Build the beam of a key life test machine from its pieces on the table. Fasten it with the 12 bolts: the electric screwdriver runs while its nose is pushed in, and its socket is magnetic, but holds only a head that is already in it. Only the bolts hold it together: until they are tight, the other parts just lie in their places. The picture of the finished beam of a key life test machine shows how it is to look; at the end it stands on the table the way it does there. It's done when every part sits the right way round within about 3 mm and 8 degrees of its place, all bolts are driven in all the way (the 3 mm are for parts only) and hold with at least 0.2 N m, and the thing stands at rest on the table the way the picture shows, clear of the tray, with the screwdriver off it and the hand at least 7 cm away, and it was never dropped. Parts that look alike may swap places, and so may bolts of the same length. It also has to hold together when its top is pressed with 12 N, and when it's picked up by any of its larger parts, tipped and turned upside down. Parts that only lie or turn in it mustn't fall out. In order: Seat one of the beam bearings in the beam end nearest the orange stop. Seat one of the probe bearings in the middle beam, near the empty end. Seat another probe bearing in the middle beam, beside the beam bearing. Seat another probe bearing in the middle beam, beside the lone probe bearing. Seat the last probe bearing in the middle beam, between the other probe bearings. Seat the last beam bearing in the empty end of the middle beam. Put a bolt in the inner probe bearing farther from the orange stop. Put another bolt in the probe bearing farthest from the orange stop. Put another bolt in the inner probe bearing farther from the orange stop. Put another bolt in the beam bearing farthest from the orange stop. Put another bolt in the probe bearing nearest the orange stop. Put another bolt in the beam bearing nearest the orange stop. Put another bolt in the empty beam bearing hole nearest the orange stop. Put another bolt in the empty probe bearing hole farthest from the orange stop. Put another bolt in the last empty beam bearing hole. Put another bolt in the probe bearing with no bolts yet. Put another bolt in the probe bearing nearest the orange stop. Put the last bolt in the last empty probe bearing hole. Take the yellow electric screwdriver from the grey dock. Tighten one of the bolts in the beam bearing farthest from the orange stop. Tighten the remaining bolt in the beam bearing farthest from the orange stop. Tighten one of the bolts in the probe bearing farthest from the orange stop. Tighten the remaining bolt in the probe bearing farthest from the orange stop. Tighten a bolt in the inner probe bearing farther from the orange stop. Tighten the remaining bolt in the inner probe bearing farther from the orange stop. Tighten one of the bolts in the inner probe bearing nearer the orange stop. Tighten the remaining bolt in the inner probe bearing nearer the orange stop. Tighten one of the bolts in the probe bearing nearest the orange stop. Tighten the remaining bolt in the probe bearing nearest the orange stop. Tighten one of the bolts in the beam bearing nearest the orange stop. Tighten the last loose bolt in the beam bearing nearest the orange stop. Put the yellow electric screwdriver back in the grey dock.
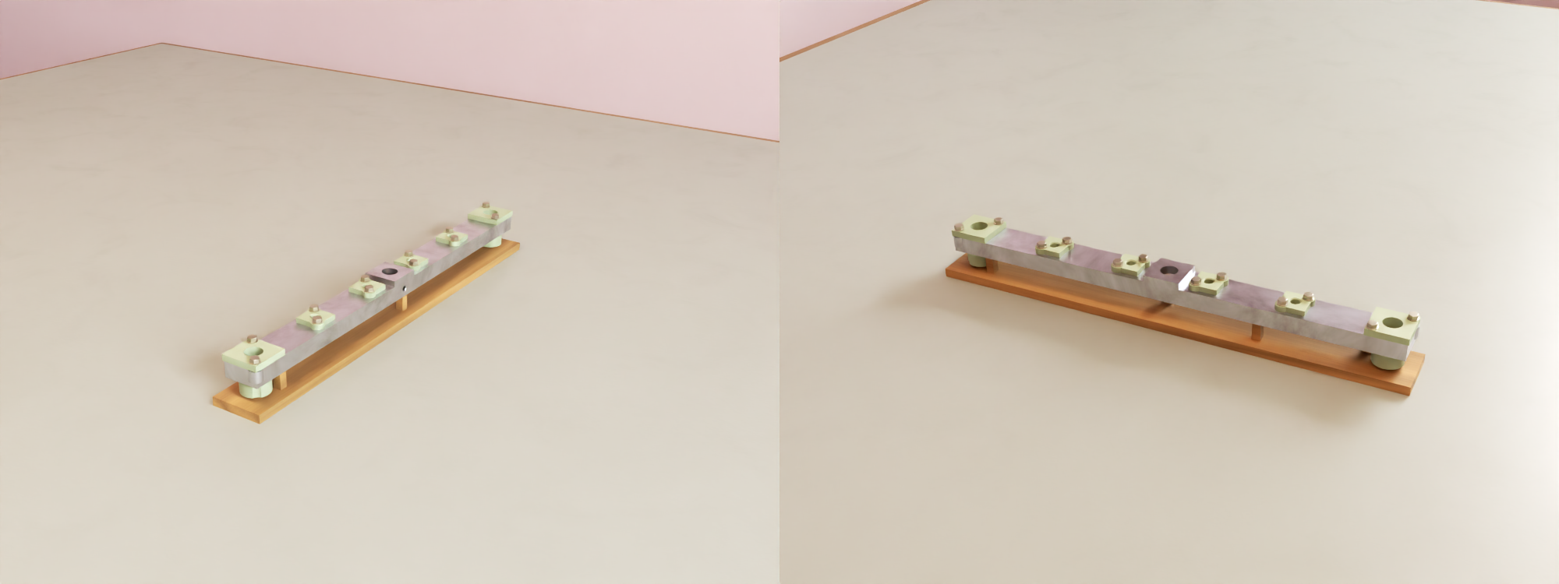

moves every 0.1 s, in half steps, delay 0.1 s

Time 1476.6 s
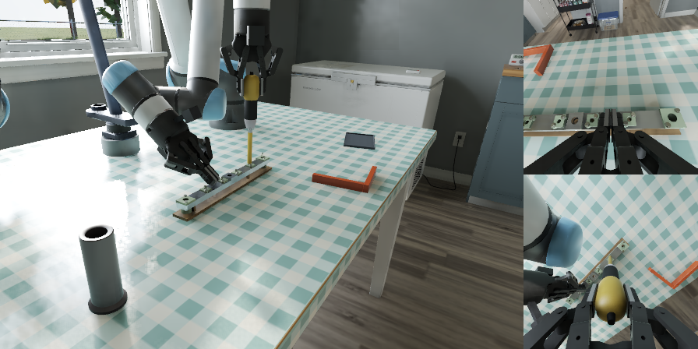C523 R494531450501600498598499521036 L476572419570563467449512415002

R511472510
R524476520
R535486530498500501500
R535498530
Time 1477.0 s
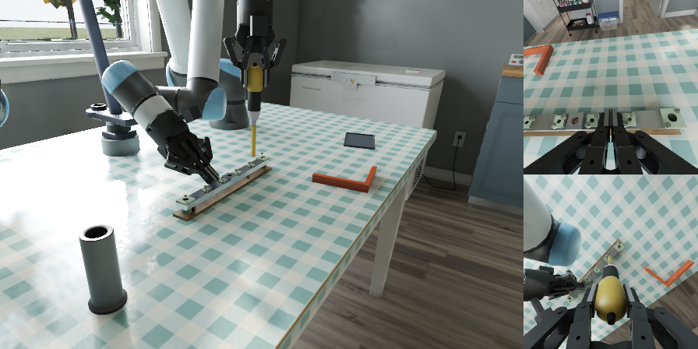C523 R497527452502600498598499521036 L476572419570563467449512415002

R527508523
R515510512
R505506504
hold
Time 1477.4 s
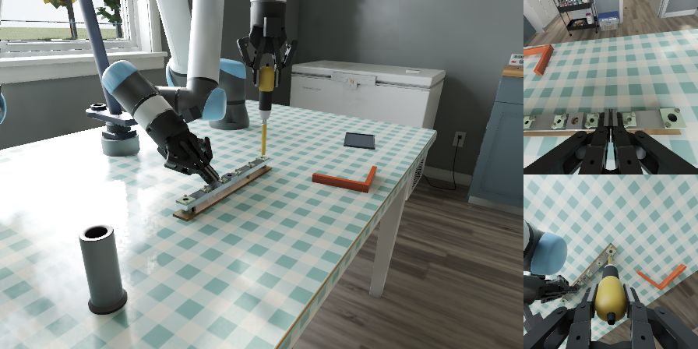C523 R503528457501600497598499521036 L476572419570563467449512415002

hold
hold
hold
hold
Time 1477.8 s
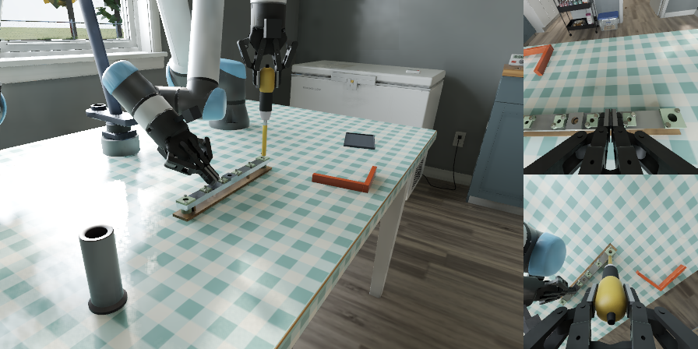C523 R503528457502600497598499521036 L476572419570563467449512415002

hold
hold
hold
hold
